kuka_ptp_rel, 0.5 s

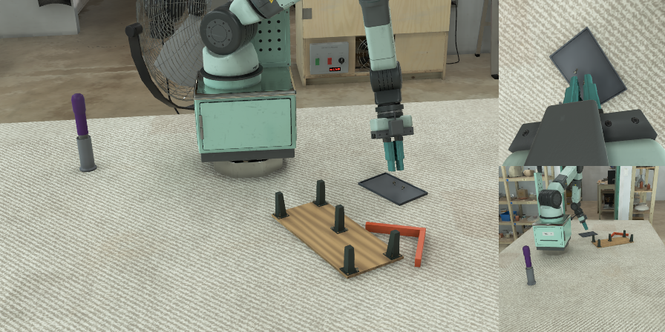R joints -65 53 13 120 83 -30 -22, 185 366 57, 38 7 -92, 13 -99 -2, 11. Camera 1819 -7 840, -91 0 -42, 3 100 -4

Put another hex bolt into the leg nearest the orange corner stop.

PTP_REL {A1 -0.24, A2 2.94, A3 -0.40, A4 -1.60, A5 -0.97, A6 -0.06, A7 1.69}
